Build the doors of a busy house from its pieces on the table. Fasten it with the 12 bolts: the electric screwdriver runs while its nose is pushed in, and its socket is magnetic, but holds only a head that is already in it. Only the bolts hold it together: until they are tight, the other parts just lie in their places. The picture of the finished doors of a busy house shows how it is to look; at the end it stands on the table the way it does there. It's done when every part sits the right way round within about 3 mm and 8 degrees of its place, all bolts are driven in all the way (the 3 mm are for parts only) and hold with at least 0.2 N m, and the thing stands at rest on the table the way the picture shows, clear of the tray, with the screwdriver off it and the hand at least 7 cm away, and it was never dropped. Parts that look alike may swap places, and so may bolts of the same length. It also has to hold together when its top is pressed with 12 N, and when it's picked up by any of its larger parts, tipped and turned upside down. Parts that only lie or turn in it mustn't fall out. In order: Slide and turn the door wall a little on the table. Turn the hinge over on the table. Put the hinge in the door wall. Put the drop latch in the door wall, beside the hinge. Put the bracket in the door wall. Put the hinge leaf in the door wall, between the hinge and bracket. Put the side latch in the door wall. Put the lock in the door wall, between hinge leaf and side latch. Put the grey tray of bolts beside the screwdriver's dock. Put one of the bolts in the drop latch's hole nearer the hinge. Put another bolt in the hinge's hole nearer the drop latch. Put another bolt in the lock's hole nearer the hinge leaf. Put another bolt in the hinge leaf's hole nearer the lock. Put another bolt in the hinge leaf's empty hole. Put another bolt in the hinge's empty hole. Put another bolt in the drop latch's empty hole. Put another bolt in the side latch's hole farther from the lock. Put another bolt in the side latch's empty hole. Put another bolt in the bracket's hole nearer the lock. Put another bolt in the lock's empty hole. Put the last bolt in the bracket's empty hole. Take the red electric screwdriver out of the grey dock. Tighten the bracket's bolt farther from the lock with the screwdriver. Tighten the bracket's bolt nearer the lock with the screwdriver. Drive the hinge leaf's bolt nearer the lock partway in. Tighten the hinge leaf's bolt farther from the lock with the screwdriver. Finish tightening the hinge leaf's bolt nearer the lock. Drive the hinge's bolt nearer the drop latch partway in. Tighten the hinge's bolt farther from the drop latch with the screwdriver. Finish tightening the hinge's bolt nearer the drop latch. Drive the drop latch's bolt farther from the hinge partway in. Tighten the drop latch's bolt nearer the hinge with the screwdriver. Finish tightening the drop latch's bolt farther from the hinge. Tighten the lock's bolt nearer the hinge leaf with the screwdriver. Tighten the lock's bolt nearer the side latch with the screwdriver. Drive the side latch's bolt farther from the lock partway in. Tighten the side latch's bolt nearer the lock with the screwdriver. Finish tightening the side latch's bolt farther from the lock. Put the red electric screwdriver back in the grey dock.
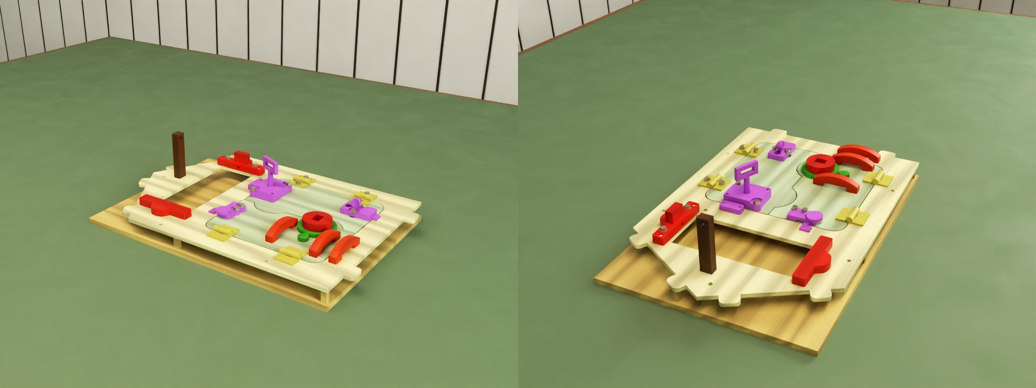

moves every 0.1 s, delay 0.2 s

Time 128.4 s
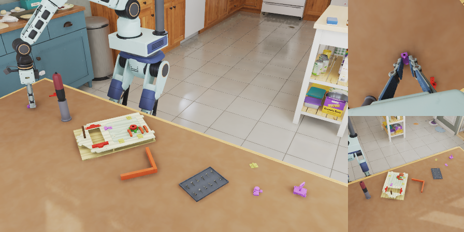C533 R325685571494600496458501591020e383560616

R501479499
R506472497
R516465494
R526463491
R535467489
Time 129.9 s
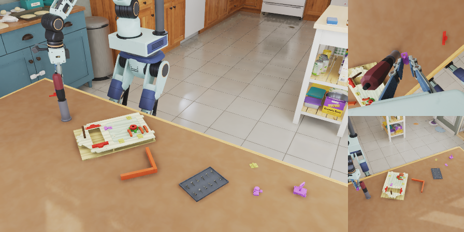C533 R373654556493600496458501591020e416534619

R546499485
R547501485
R547501485
R547502485
R547503484
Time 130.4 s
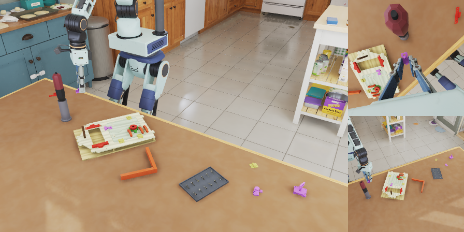C533 R399653548493600496459500591020e429533618

R548504482
R548505482
R547509484
R547511484
R546514485
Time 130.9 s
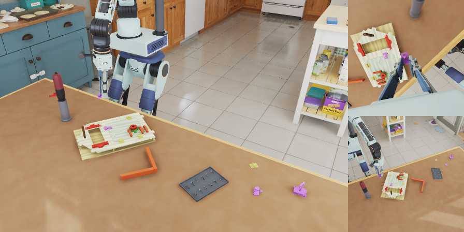C533 R427656538492600497459500591020e444537613

R544517486
R541521487
R535524489
R525525492
R515523494
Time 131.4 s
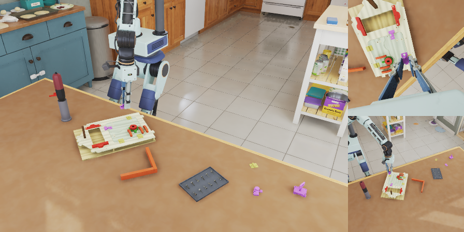C533 R449665532492600497459500591020e453545608

R507518497
R503515499
R501512500
R500509500
hold
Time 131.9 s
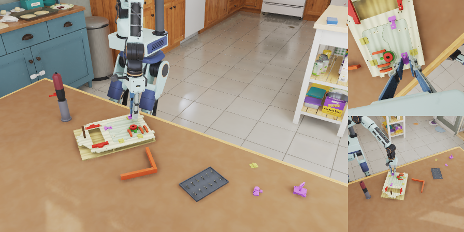C533 R455676530492600496459500591020e458554603

hold
hold
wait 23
R500502500
R501504500
R502504500
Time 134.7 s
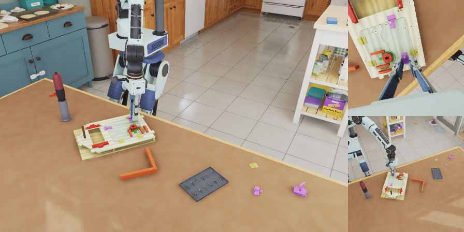C533 R455677530493600496459500591020e458555602

R503503500500500499500
R503502500
hold
hold
R500500500
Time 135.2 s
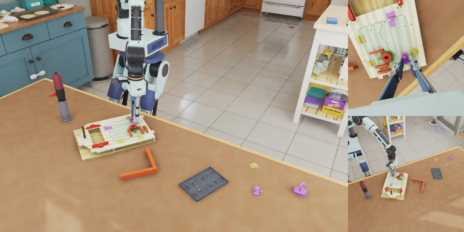C533 R456679530493600496459501591020e458556602

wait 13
R501500499500500501500
hold
R501500500
hold
hold
hold
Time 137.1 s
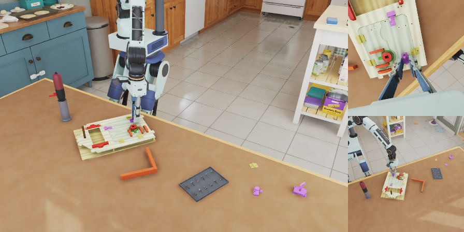C533 R456679530493600496459500591020e459556602

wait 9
R500500500499500501500
R500500500498500501500
R500500500
hold
hold
hold
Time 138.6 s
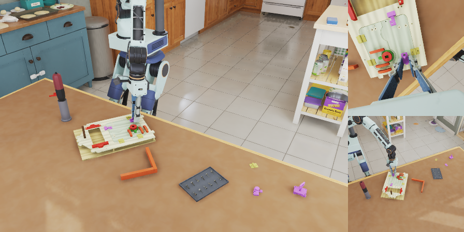C533 R456679530492600495459501591020e460556603

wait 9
R500501500
R500503500
R500503500
R500502500
hold
hold
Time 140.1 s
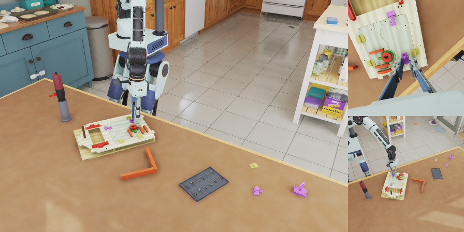C533 R456680530492600495459501591020e460556602

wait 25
R500501500500500500514
R500501500500500500507
hold
hold
R500501500
R500498500
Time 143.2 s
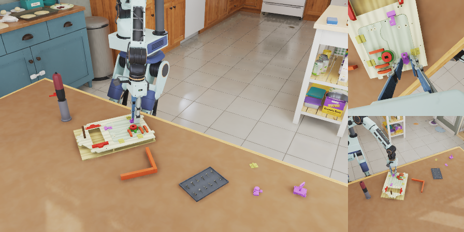C533 R456680530492600495459501591027e460556602

R500494500
R501490499
R501489500
R500490500
R499492501
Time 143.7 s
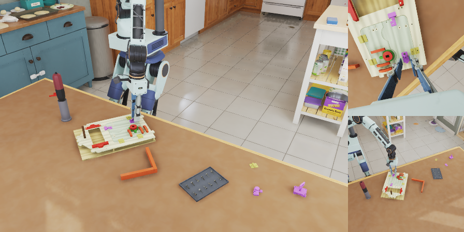C533 R457676530492600495459502591027e459554603

hold
hold
R500500499
hold
hold
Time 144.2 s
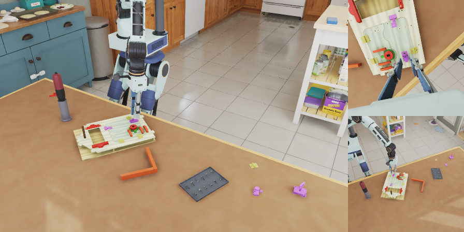C533 R456674530492600495459501591027e459553604

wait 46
R501496501
R500490502500500500533
R493485504
R485484508
R473486514
R463489520501500499500
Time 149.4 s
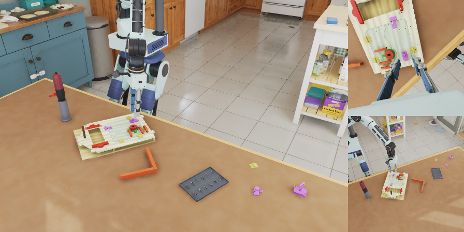C533 R455670531492599495459502591047e459550606

R457492523
R455496523501500499500
R455498525501500499500
R455499526501500499500
R455500526
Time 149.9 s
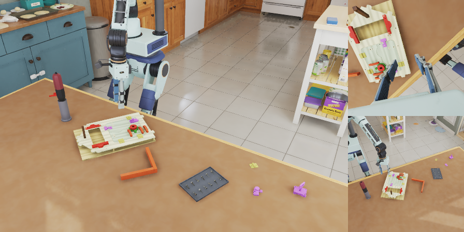C533 R433665542493600495458502591060e445538613

R454501525501501499500
R454500523
R455501522502500499500
R457502523
R457503525
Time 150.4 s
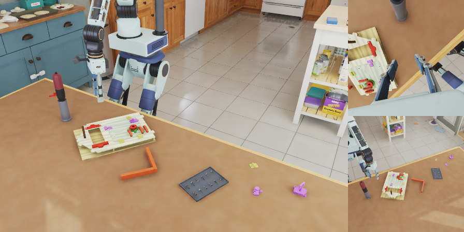C533 R407665556496600496459502591060e430533617

R455501526501500500500
R455500525501500499500
R455501524
R456502523501500499500
R457502522
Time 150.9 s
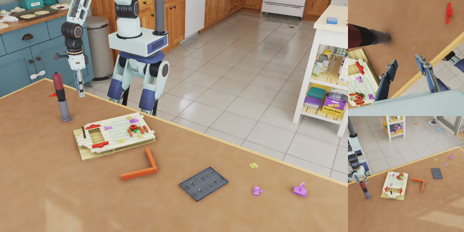C533 R383666569498600498459501591060e416532622

R455502523
R456503524501500499500
R456504525
R455503524
R456502523500500500500
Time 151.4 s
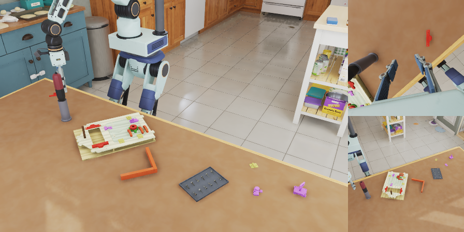C533 R361667580500600499459501591060e404534625

R462502520
R469501517501501500500
R478501513
R483501509500500500500
R487501507
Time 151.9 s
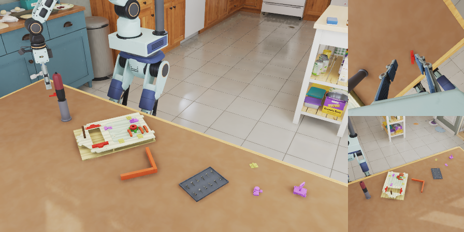C533 R339668592501600499459501591060e391538630

R491501505
R495500502
hold
hold
R500500500
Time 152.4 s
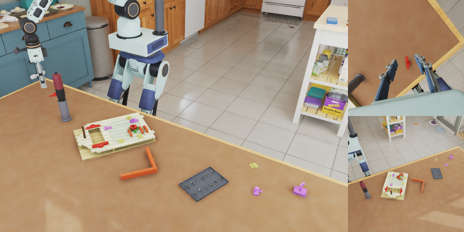C533 R333668595501600499459501591060e387540631

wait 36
R502501501
R504503501500502502500
R508506502499504504460
R512510503498505506460
R514513505498507507460
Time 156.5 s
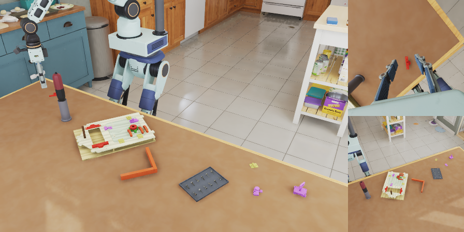C533 R334669596500600499460501592060e388539631

R515514505498507507470
R513513505498506506500
R509512505498505505500
R506511503499503503500
R504510502
